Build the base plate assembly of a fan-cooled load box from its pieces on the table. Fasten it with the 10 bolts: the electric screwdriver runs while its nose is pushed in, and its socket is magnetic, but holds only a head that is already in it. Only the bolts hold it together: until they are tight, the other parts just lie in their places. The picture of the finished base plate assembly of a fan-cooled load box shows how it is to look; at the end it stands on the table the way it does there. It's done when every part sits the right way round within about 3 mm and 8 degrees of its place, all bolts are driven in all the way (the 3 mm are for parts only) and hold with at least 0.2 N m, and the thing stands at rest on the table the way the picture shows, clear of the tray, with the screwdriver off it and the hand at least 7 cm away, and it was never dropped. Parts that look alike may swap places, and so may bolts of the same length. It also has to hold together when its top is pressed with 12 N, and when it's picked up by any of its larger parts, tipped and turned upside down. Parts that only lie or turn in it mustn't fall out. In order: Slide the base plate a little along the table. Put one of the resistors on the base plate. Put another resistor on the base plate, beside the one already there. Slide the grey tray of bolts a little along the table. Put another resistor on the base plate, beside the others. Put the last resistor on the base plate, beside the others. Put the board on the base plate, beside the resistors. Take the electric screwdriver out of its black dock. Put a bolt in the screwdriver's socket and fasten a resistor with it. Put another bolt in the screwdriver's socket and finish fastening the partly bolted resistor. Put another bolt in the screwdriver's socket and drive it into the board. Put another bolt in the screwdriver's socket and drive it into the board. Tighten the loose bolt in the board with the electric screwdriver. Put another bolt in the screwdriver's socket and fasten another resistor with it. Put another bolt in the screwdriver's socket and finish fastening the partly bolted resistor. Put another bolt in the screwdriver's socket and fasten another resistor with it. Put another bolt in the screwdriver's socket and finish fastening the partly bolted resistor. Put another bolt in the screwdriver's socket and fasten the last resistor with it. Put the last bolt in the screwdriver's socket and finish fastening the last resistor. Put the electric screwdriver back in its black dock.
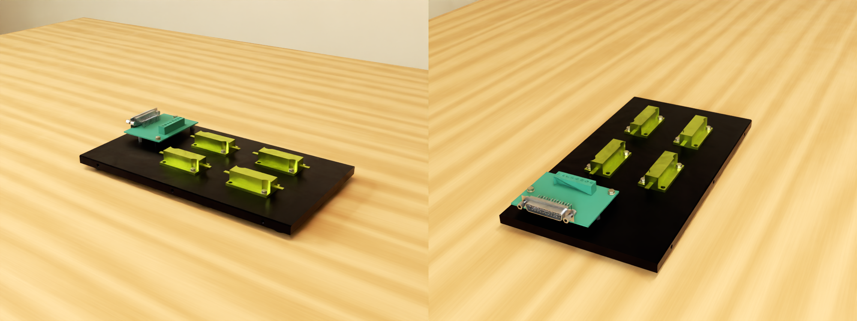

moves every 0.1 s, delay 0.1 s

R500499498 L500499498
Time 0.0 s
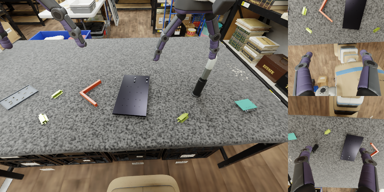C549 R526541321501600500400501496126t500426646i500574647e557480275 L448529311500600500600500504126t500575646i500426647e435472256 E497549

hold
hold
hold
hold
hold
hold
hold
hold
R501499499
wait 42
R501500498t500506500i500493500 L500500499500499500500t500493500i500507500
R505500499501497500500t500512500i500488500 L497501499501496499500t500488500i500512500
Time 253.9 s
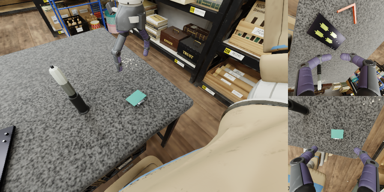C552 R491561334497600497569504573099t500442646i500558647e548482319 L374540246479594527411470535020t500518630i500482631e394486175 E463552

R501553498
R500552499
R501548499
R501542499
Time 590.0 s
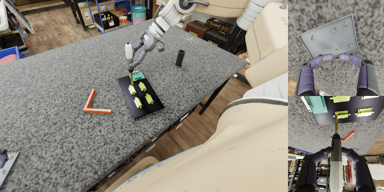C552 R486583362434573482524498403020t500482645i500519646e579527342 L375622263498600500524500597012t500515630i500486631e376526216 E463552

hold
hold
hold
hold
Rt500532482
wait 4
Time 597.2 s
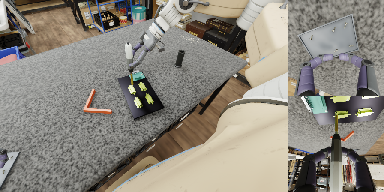C552 R486583362434573482524498403020t500482645i500519646e579527342 L375622263498600500524500597012t500515630i500486631e376526216 E463552

hold
hold
hold
hold
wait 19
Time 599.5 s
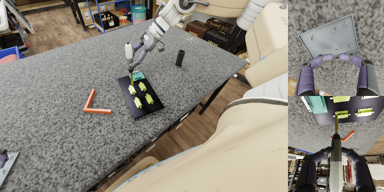C552 R486583362434573482524498403020t500482645i500519646e579527342 L375622263498600500524500597012t500515630i500486631e376526216 E463552

hold
hold
hold
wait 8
R500499499
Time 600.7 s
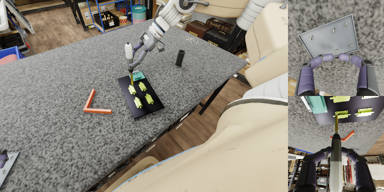C552 R486583362434573482524498403020t500482645i500519646e579527342 L375622263498600500524500597012t500515630i500486631e376526216 E463552

hold
R501500498
R501501498
R501502499
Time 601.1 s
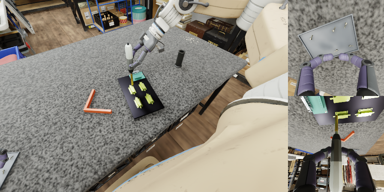C552 R486584362434573482524498403020t500482645i500519646e579527342 L375622263498600500524500597012t500515630i500486631e376526216 E463552

R500501499
R500501498
R500501498
R501501499
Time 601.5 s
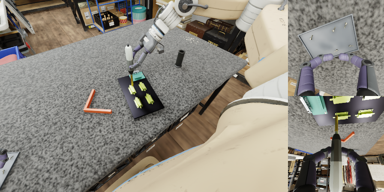C552 R486585361434573482524498403020t500482645i500519646e579528342 L375622263498600500524500597012t500515630i500486631e376526216 E463552

R501501499
R500501499
R500501499
R500501499
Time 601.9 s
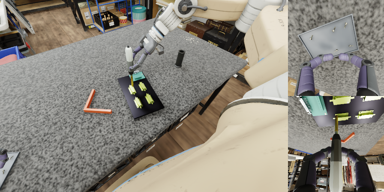C552 R486587362434573482524498403020t500482645i500519646e578528342 L375622263498600500524500597012t500515630i500486631e376526216 E463552

R500502498
hold
R501498499
hold
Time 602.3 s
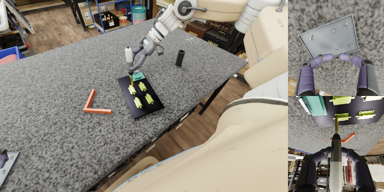C552 R486587362434573482524498403020t500482645i500519646e578529342 L375622263498600500524500597012t500515630i500486631e376526216 E463552

R500498499
hold
hold
hold
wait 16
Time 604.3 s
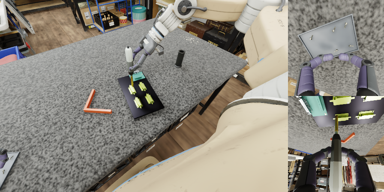C552 R486587362434573482524498403020t500482645i500519646e578529342 L375622263498600500524500597012t500515630i500486631e376526216 E463552

hold
hold
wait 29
R501500499
R501502499
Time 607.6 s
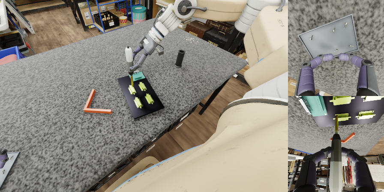C552 R486587362434573482524498403020t500482645i500519646e578529342 L375622263498600500524500597012t500515630i500486631e376526216 E463552

R501503498
R500503498
R500503499500500500500
R501503499
